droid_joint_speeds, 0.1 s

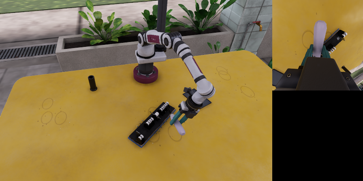R joints -14 61 54 -49 92 -1, 504 37 97, -10 -38 -92, -8 -92 39, 29. Camera 1053 -237 860, -73 11 -68, 18 98 -2

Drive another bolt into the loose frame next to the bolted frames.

[0.01, 0.08, -0.24, 0.48, -0.08, -1.10, 1.00]
